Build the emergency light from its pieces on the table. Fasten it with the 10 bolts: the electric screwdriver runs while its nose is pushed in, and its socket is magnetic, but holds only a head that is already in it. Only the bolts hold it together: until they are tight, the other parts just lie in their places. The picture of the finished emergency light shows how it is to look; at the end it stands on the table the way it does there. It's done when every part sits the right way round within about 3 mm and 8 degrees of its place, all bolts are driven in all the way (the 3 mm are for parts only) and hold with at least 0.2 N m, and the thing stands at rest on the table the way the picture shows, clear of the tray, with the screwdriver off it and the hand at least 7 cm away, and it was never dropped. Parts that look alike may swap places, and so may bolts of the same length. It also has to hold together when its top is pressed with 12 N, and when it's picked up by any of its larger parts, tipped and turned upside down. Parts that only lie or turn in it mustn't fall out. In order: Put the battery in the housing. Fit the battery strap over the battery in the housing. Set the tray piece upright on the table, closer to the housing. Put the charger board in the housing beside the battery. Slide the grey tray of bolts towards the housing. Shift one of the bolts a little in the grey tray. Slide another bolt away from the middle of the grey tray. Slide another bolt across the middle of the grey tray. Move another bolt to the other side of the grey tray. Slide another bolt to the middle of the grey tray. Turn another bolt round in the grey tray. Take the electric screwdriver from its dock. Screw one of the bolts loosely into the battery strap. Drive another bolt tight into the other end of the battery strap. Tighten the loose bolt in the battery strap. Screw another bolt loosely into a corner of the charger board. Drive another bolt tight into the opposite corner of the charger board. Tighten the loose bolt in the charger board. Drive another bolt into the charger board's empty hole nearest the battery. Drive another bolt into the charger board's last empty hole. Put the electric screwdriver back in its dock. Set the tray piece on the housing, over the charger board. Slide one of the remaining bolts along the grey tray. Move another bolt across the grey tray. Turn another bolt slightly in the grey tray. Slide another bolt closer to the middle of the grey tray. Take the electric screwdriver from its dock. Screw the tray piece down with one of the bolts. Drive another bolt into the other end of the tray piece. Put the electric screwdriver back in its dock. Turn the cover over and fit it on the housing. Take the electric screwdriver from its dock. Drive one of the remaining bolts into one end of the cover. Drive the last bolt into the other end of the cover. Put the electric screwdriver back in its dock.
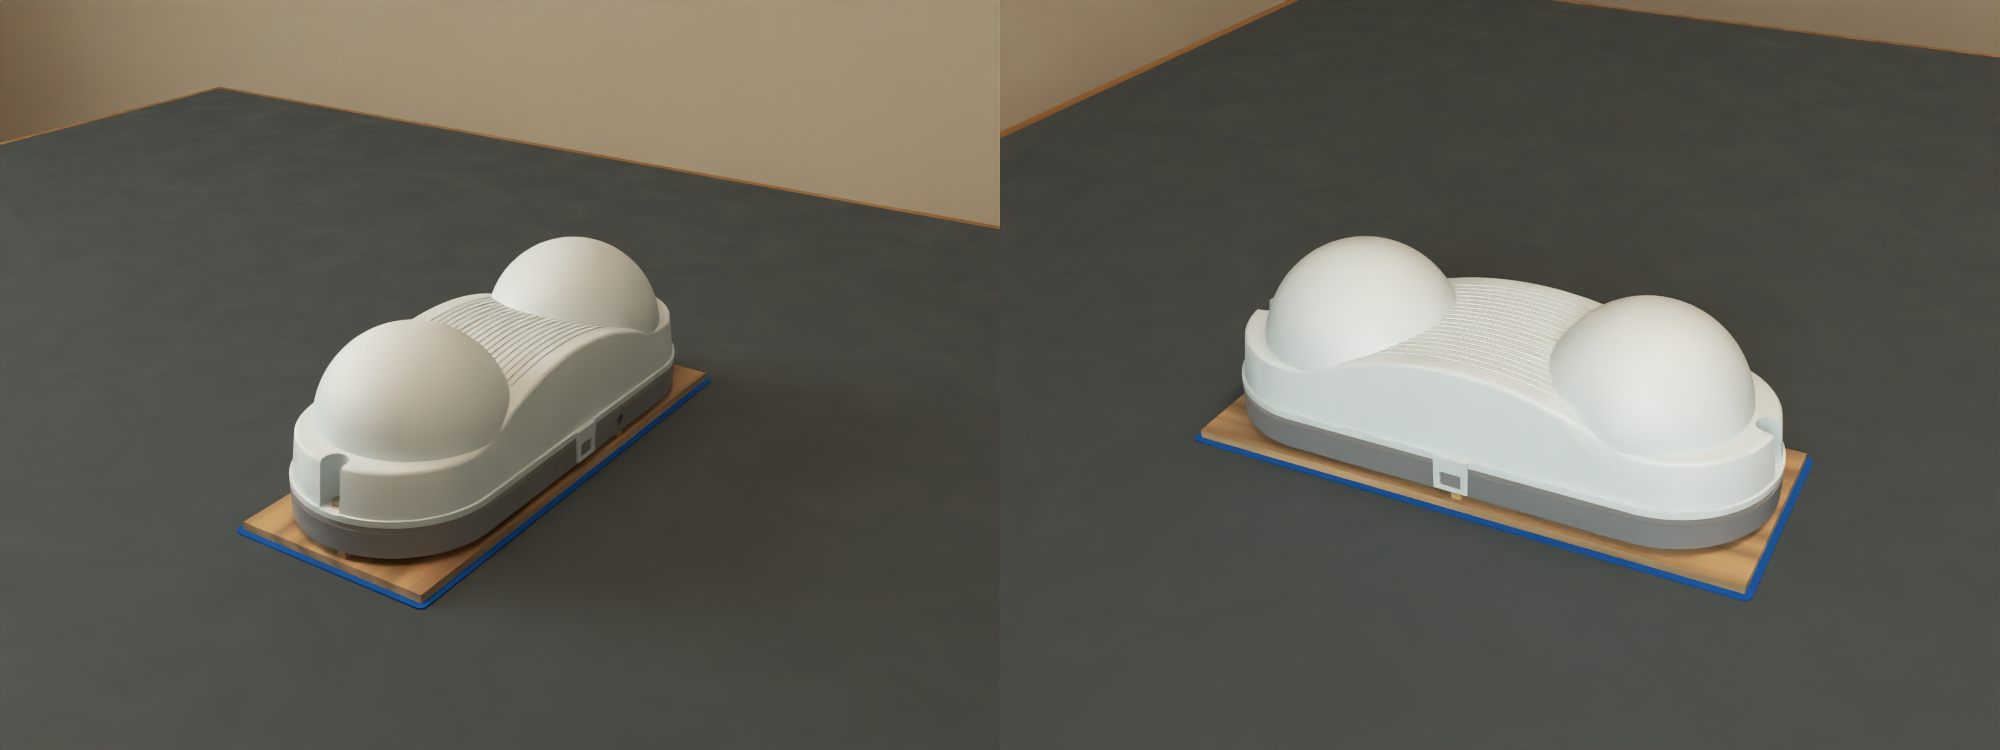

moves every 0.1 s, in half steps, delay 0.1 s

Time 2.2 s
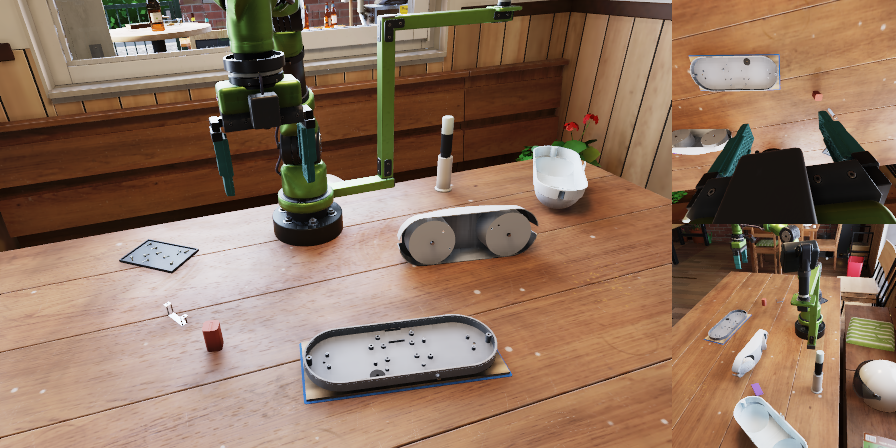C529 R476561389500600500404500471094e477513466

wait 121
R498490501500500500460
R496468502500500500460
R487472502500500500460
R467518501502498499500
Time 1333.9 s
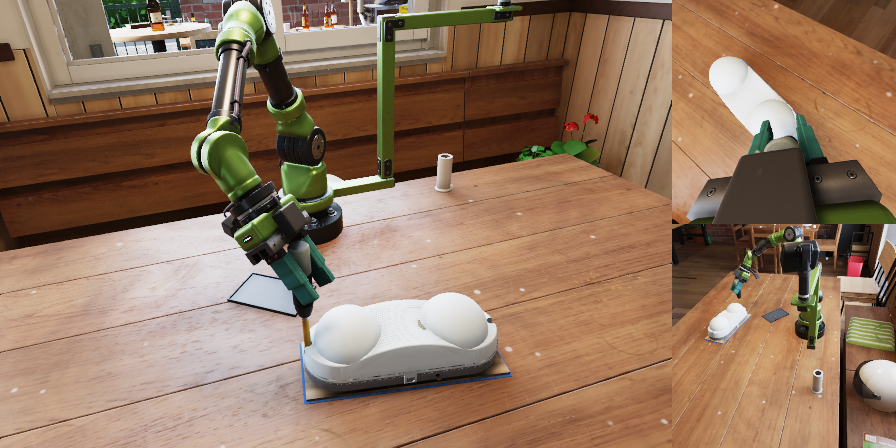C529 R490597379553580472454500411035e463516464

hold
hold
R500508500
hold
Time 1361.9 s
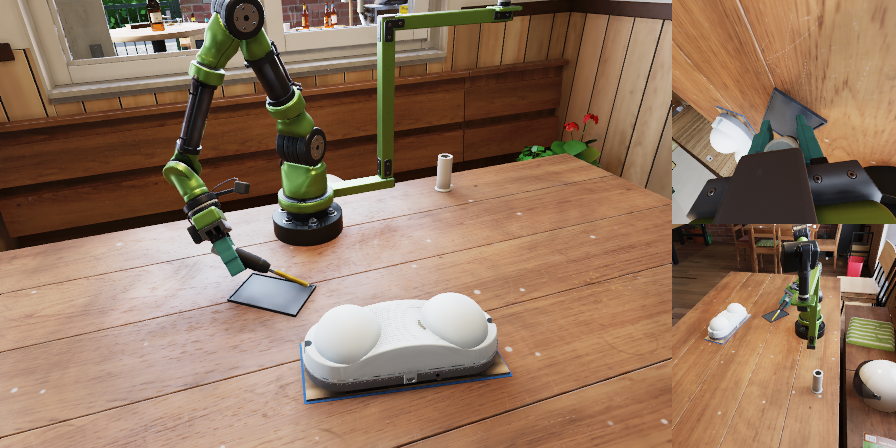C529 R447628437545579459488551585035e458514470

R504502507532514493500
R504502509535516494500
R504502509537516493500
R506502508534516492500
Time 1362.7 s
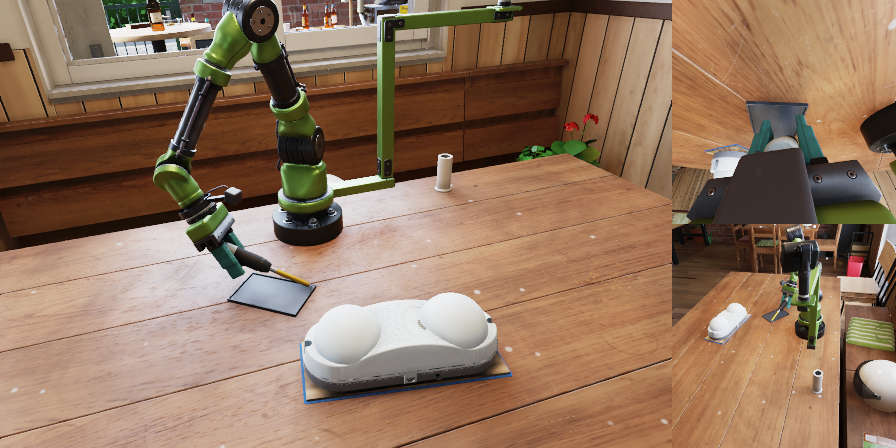C529 R448629441546588491513503599035e464516464

hold
R503500501502500499500
hold
hold
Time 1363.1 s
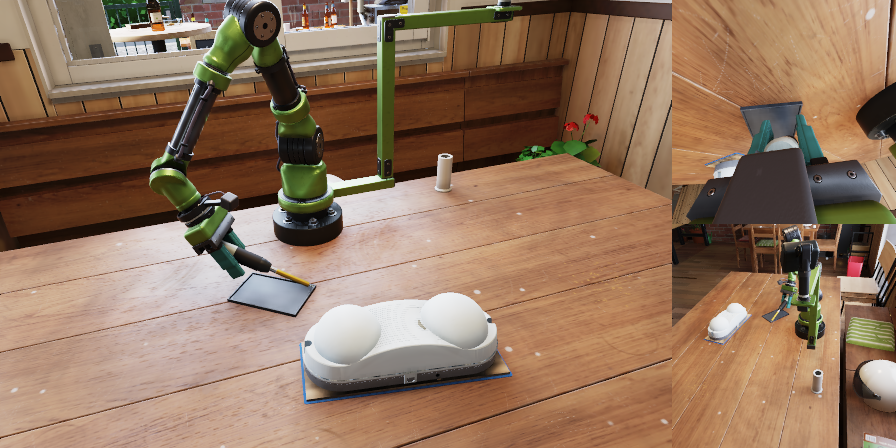C529 R448629442547588498518493598035e464517462

R502500499
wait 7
R500496500
R498492501
R488490495
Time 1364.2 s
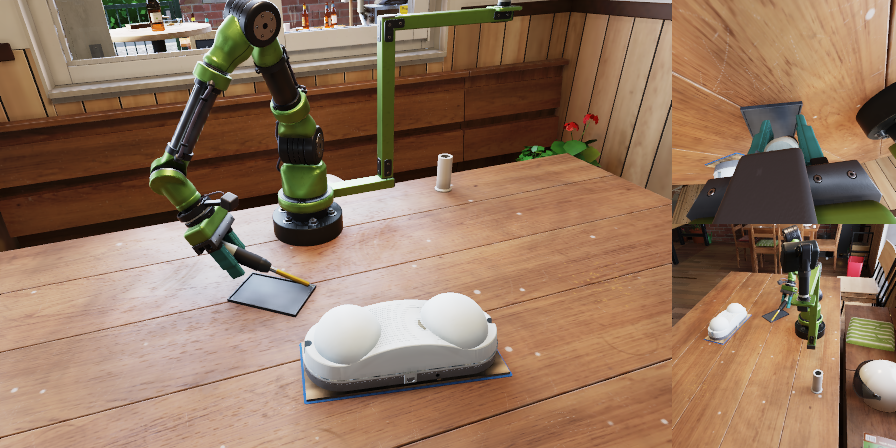C529 R448629442547588498518493598035e465517462

R476490487
R471494486
R471496487
R480496492
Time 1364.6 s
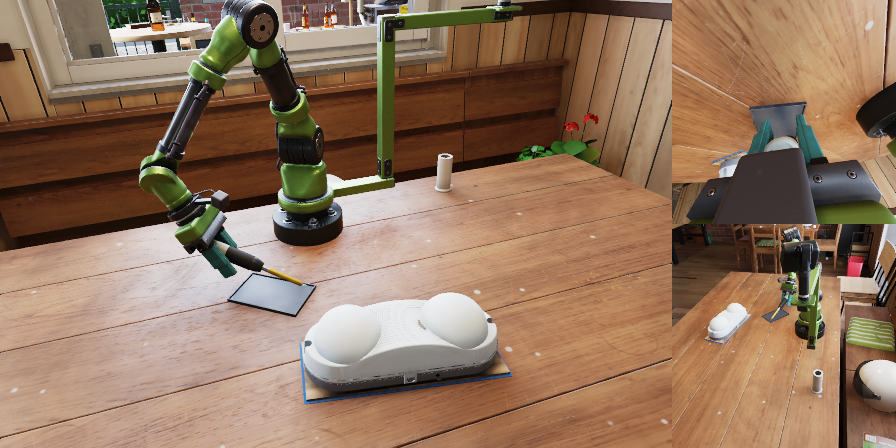C529 R444627440547588498517493598035e463518461

hold
hold
hold
hold
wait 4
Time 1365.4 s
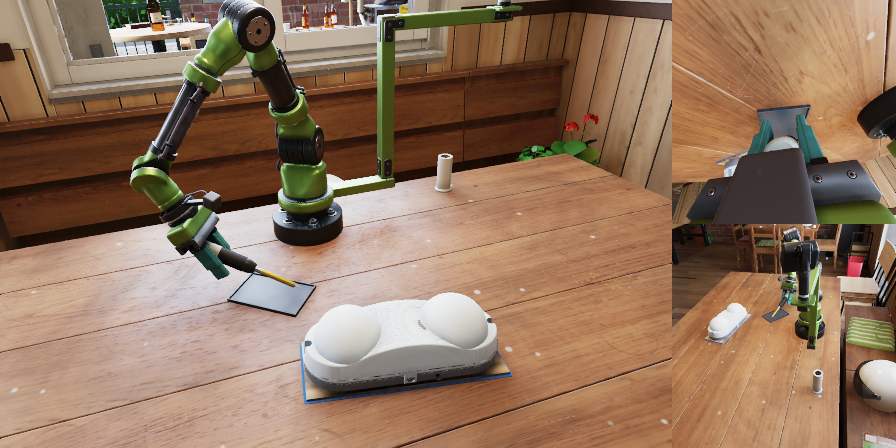C529 R441627439547588498517493598035e462518460

hold
hold
hold
hold
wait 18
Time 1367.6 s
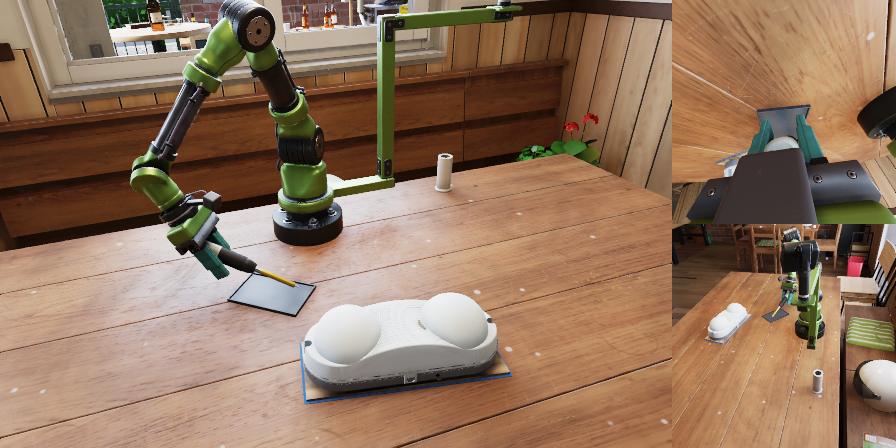C529 R441627439547588498517493598035e462518460

hold
hold
hold
hold
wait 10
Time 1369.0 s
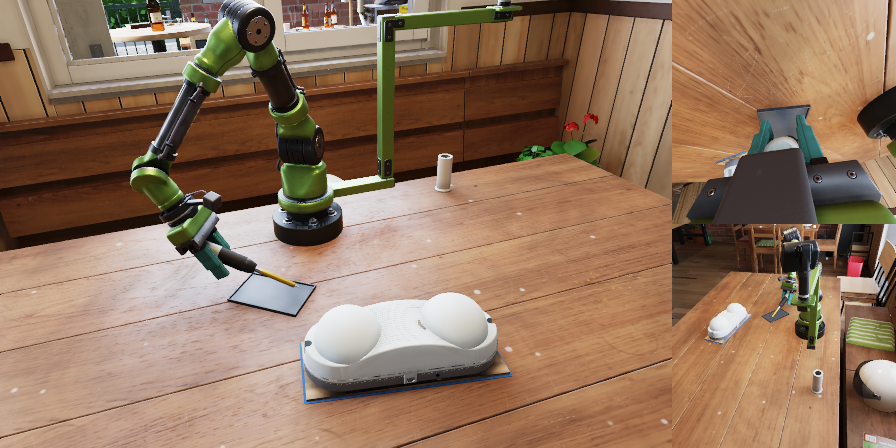C529 R441627439547588498517493598035e462518460

hold
hold
hold
hold
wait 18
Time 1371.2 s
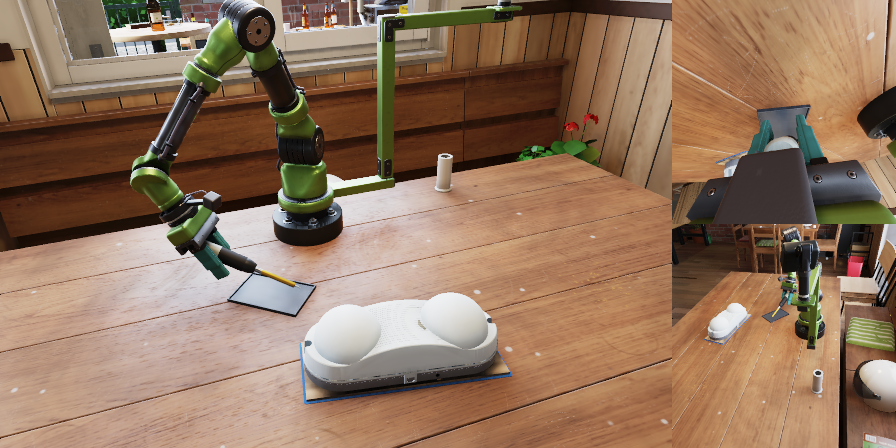C529 R441627439547588498517493598035e462518460

hold
hold
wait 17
R504484496
R512460492501496502500
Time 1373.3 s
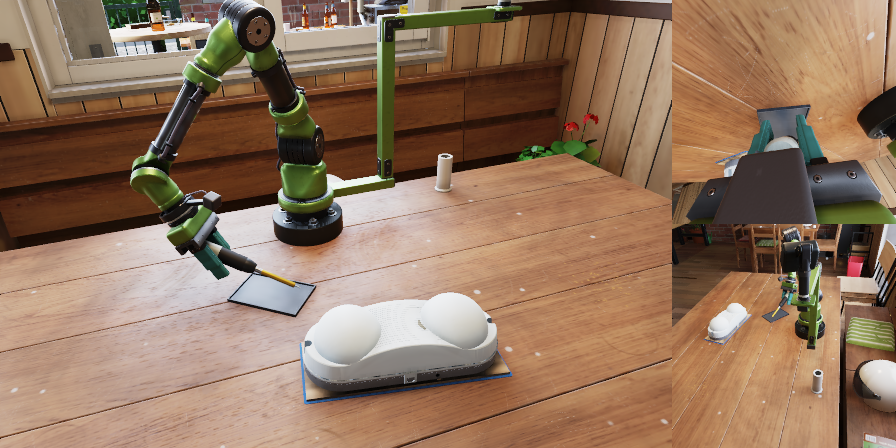C529 R441627439547588498517493598035e462518460

R527446478506486504500
R548446458512476505500
R565452446515470508500
R569458446517468512500
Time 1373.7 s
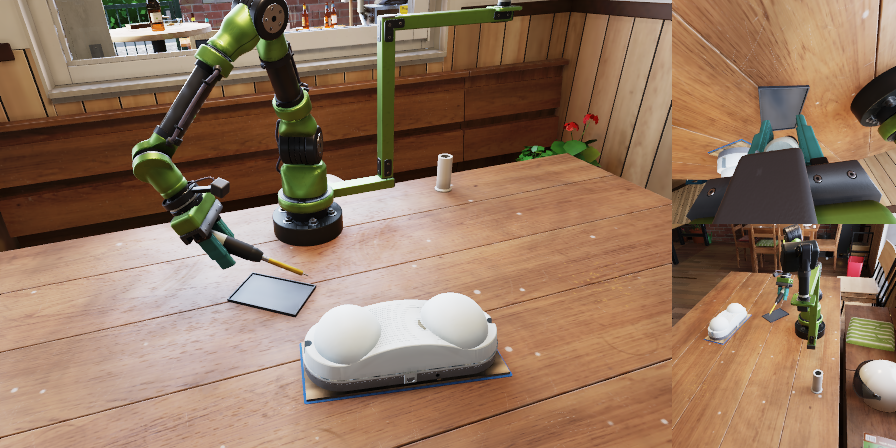C529 R446618435544589504510490599035e469514465

R572464447514468515500
R574468447512468516500
R577470448510470515500
R580472449508472516500
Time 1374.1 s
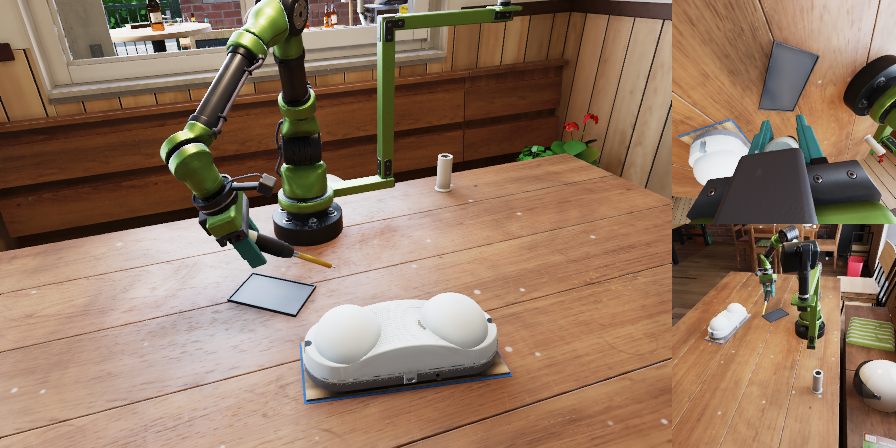C529 R463609422528592527485477596035e478514464

R580472449505472520500
R580470449502472521500
R581468451500472522500
R579470452499474521500
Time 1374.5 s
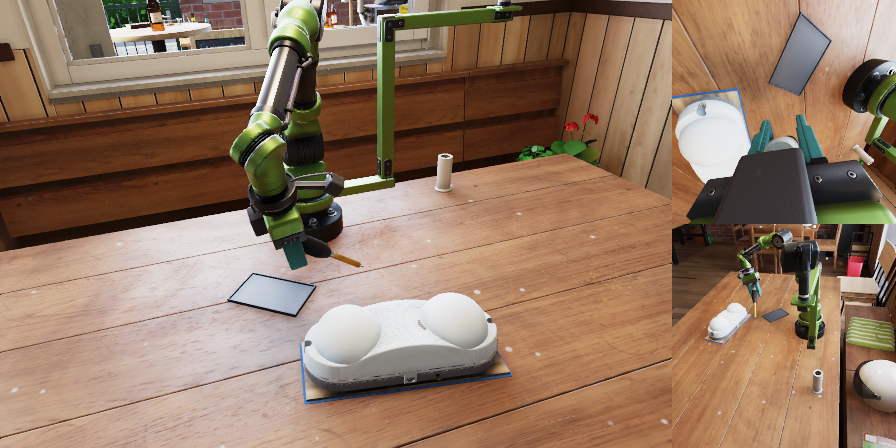C529 R479603412510593535470470591035e487517461

R582470453496474520500
R583468456493474521500
R585466460489476523500
R586468462485476523500
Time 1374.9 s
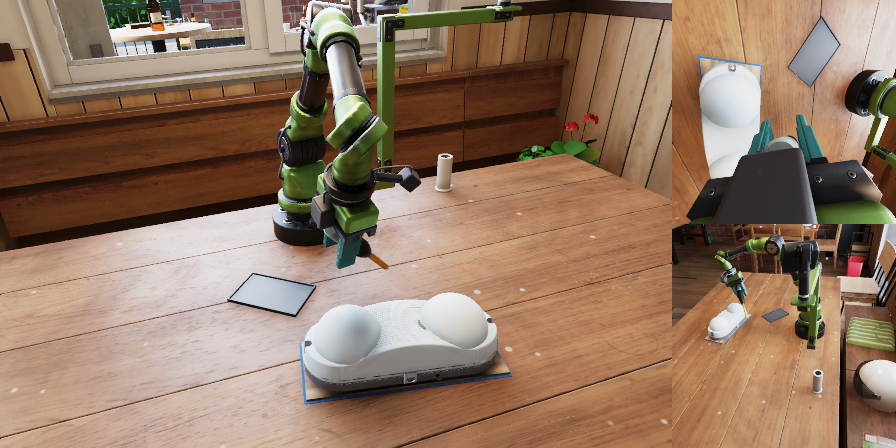C529 R499596400484594531457465583035e498522457

R590468465482474522500
R591466468478474520500
R591464473473474518500
R592464479468474516500
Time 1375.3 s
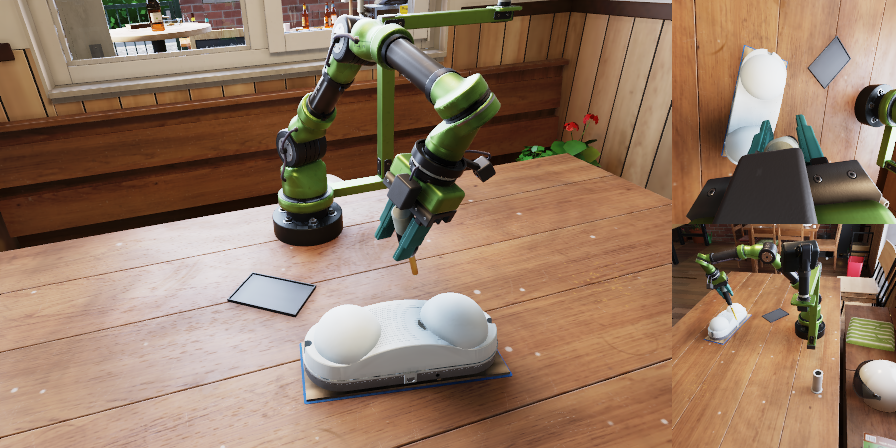C529 R519588392463592513447468578035e510527456

R589466485464476513500
R584472490462476508500
R576482491462478503500
R568492493463480498500
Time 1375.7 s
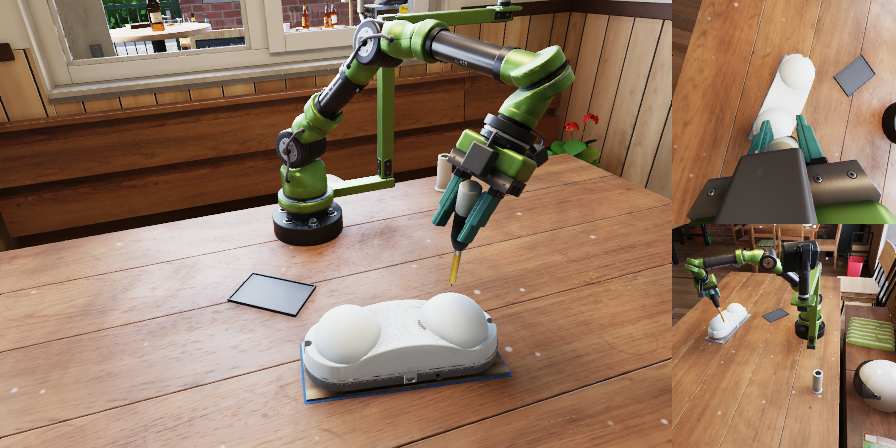C529 R539581389454587480435482574035e519529463

R554508491471484496500
R538524490483490497500
R521534492492496497500
R510536497
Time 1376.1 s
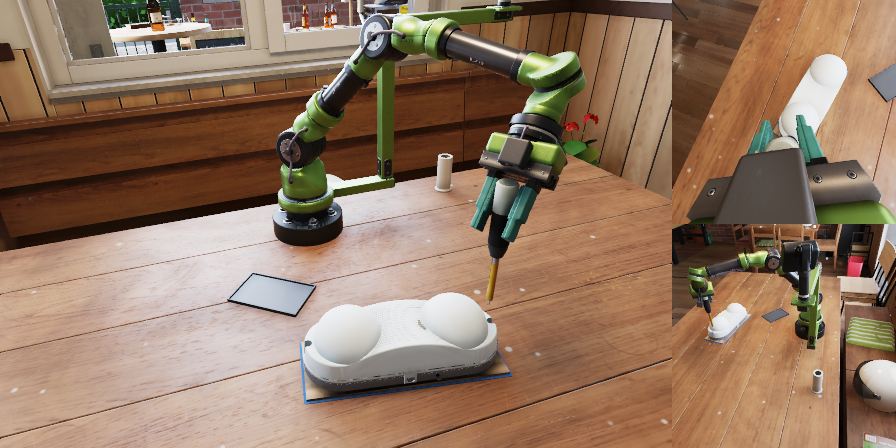C529 R551583387459580457427499568035e522528469

R503526501500500500500
hold
R500500500
hold
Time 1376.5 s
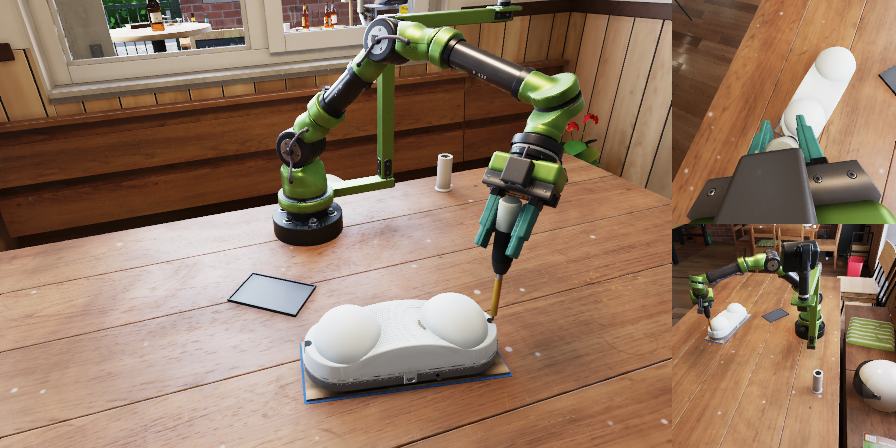C529 R552589386459580455426500568035e523529468

hold
hold
hold
hold
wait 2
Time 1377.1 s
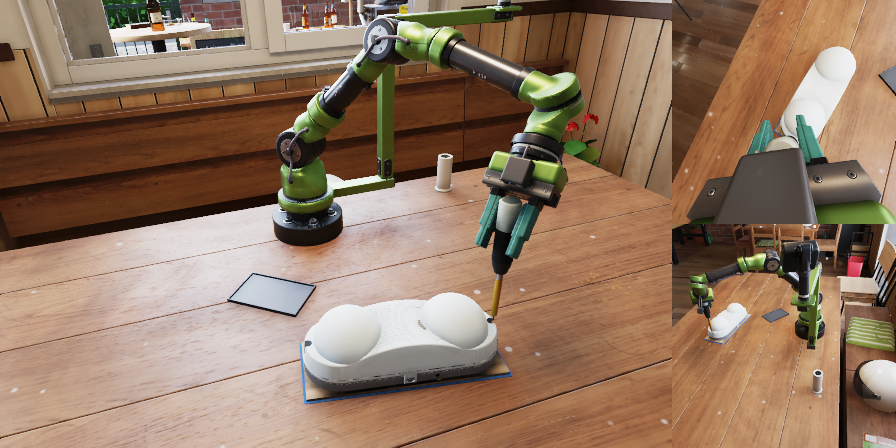C529 R552589386459580456426500568035e523529468

hold
hold
hold
hold
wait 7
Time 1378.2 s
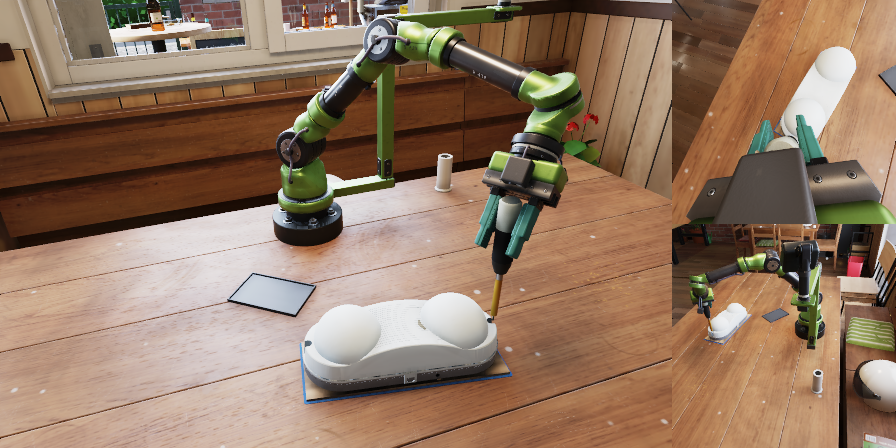C529 R552589386459580456426500568035e523529468

hold
hold
hold
hold
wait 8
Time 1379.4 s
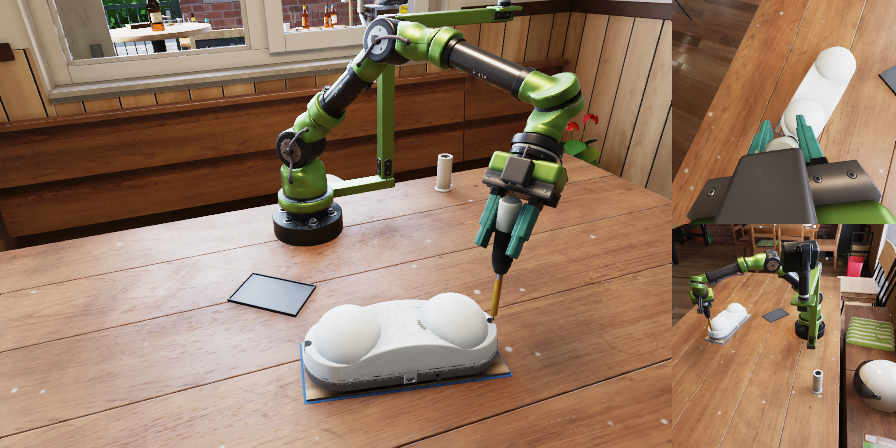C529 R552589386459580456426500568035e523529468

hold
hold
hold
hold
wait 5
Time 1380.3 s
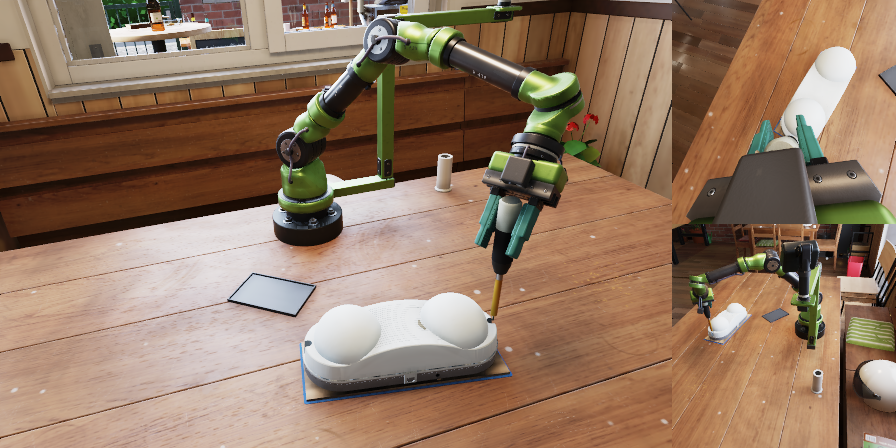C529 R552589386459580456426500568035e523529468

hold
hold
hold
hold
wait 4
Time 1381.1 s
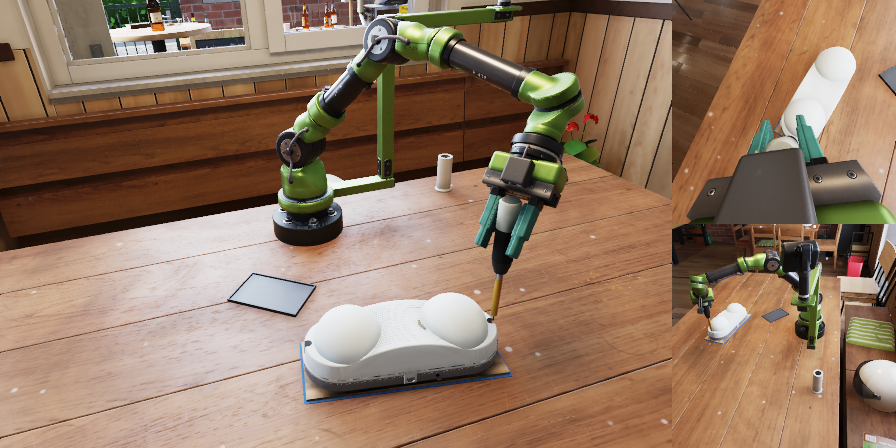C529 R552589386459580456426500568035e523529468

hold
hold
hold
hold
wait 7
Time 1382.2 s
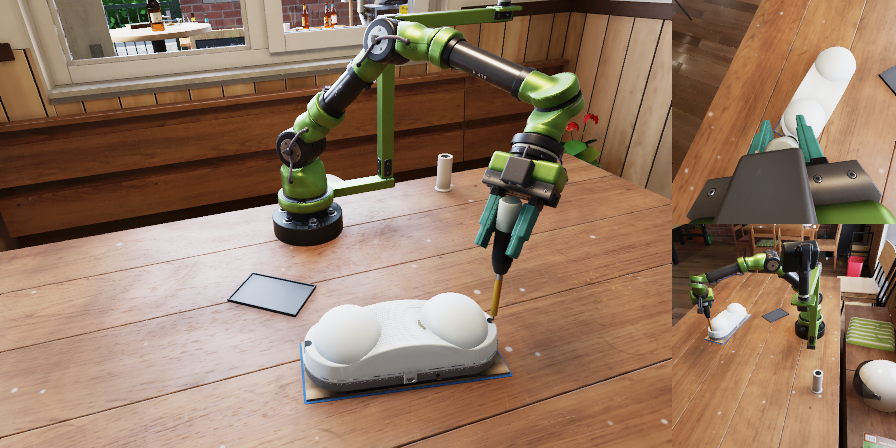C529 R552589386459580456426500568035e523529468

hold
hold
hold
hold
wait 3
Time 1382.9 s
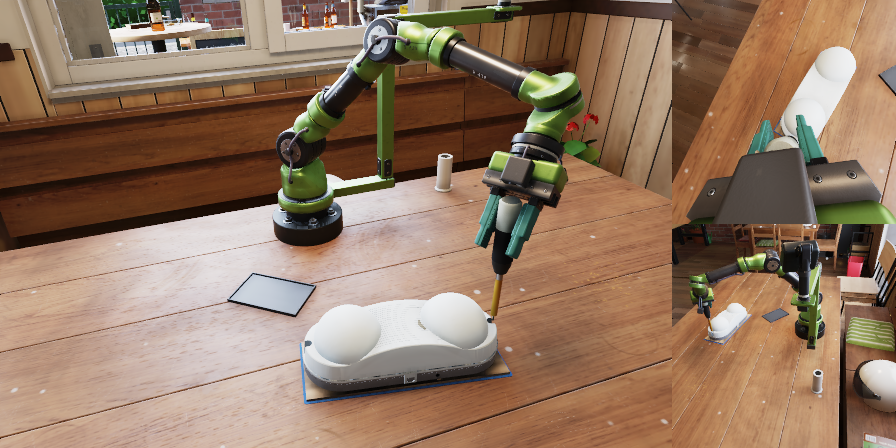C529 R552589386459580456426500568035e523529468

hold
hold
hold
hold
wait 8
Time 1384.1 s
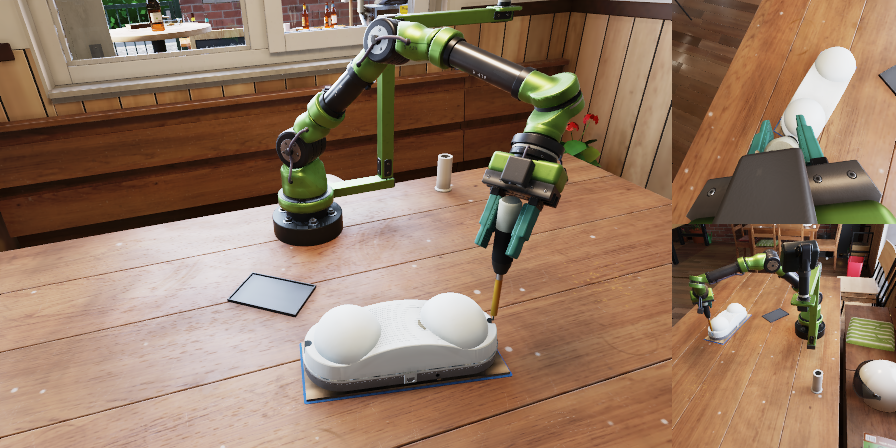C529 R552589386459580456426500568035e523529468

hold
hold
hold
hold
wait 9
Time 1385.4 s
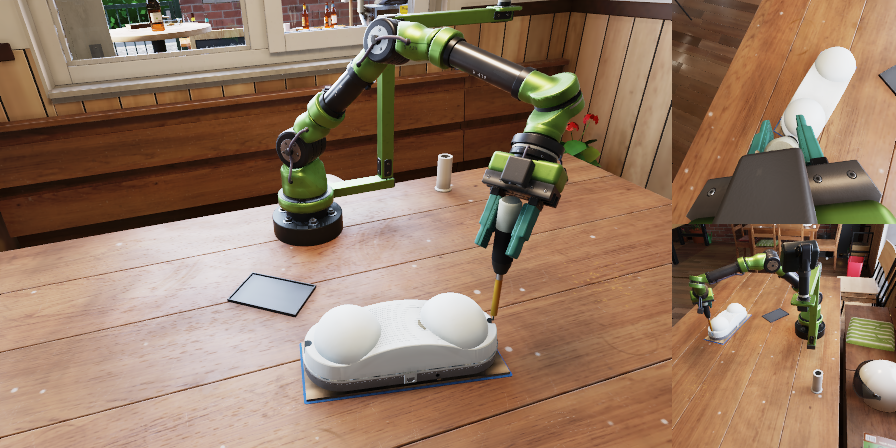C529 R552589386459580456426500568035e523529468

hold
hold
hold
hold
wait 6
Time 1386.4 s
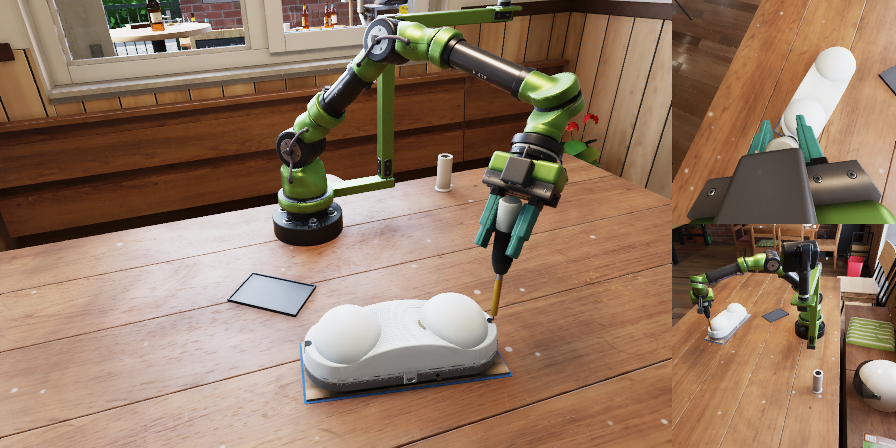C529 R552589386459580456426500568035e523529468

hold
hold
hold
hold
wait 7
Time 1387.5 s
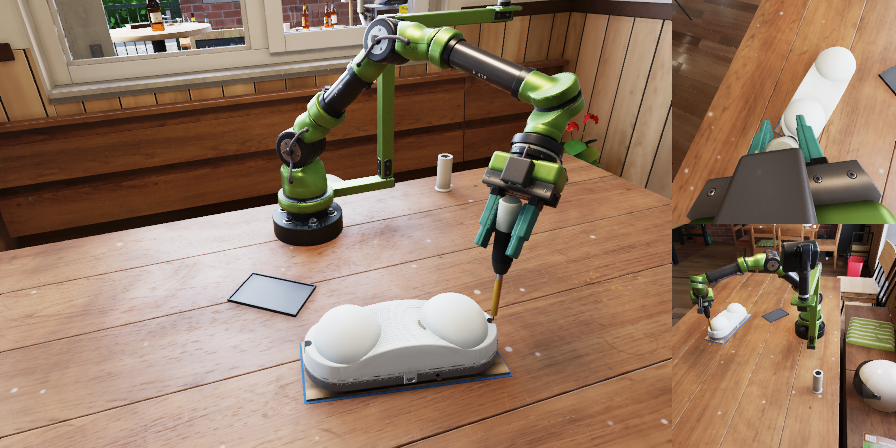C529 R552589386459580456426500568035e523529468

hold
hold
hold
hold
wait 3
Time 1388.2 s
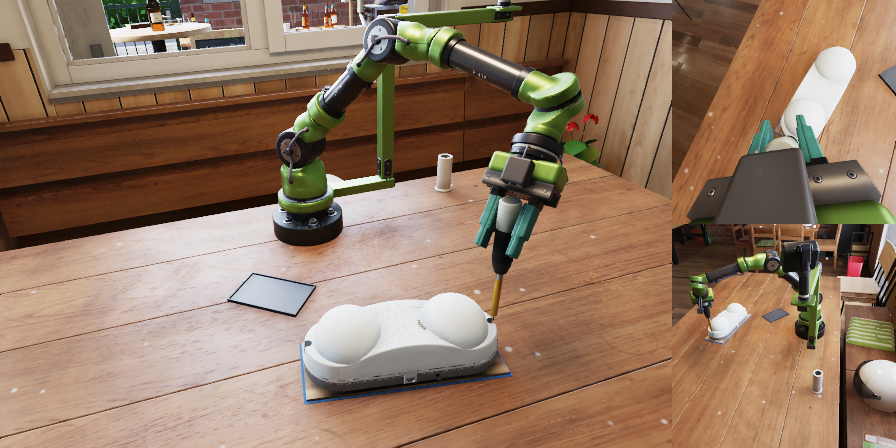C529 R552589386459580456426500568035e523529468

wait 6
R500502500
R500508500
R498508501
hold
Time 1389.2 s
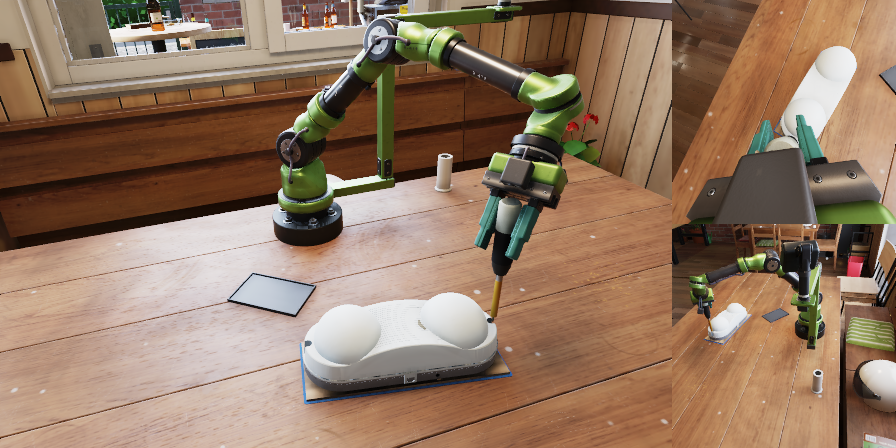C529 R552589386459580456426500568035e523529468

R500498500
hold
hold
hold
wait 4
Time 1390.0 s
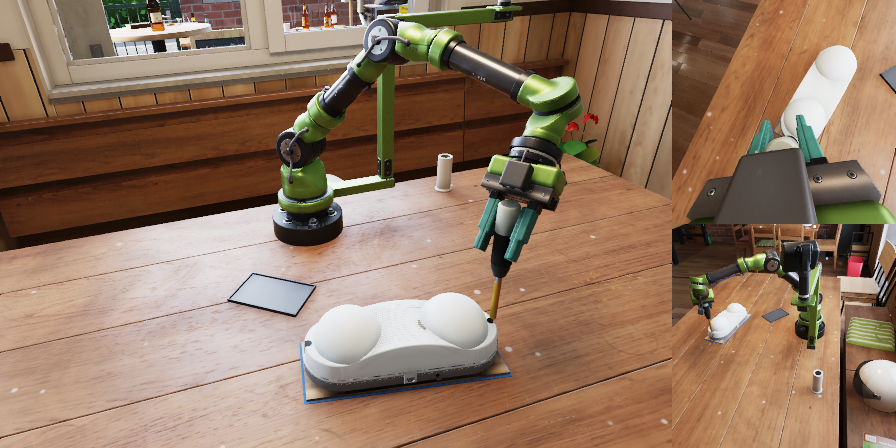C529 R552590386459580456426500568035e523529468

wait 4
R500502500
R500504500
R501508502
R501510502
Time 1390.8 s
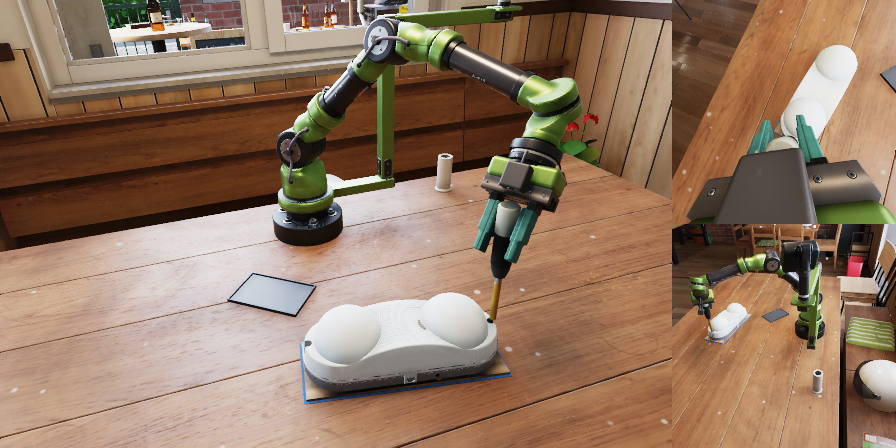C529 R552590386459580456427500568035e523529468

R500512500
R497512499
R498508501
R500504500
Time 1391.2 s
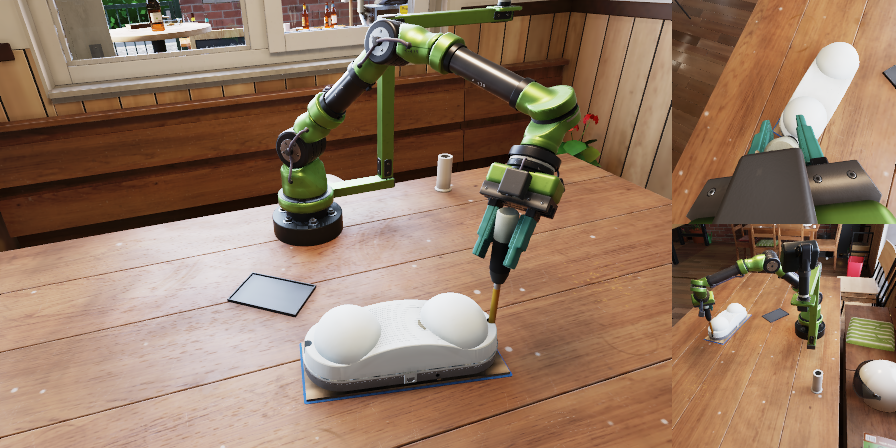C529 R551593386459580456427500568035e524530468

R500502500
hold
hold
hold
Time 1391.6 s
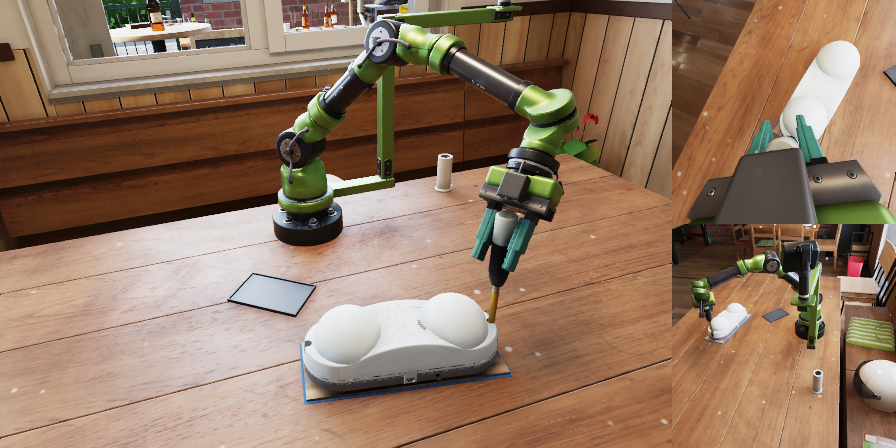C529 R551594386459580456426500568035e524530468

hold
hold
hold
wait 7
R501500502
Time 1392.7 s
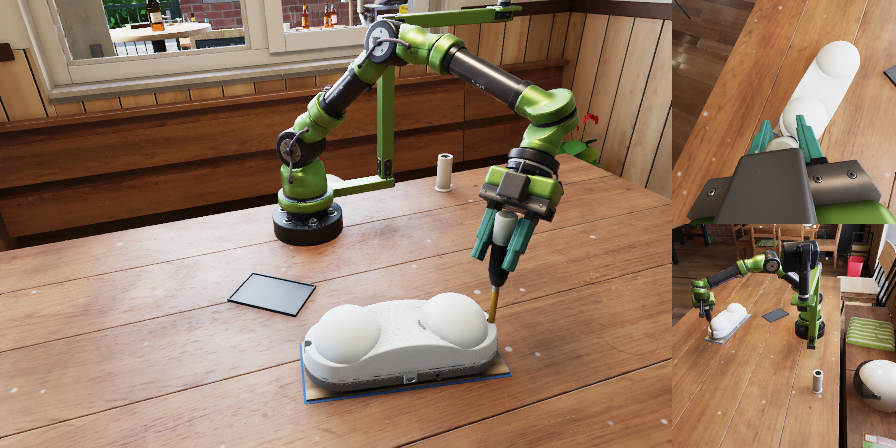C529 R551594386459580456427500568035e524530468

hold
R501502502
R500504500
R500504500
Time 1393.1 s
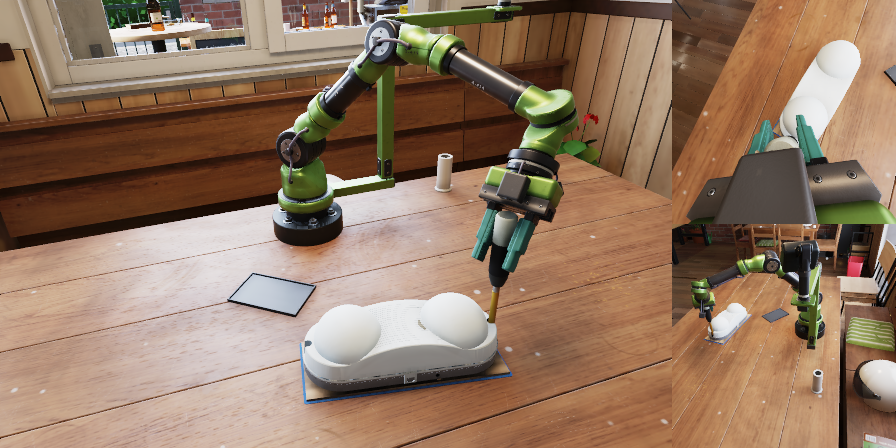C529 R551594386459580455426500568035e524530468

R500502500
hold
hold
hold
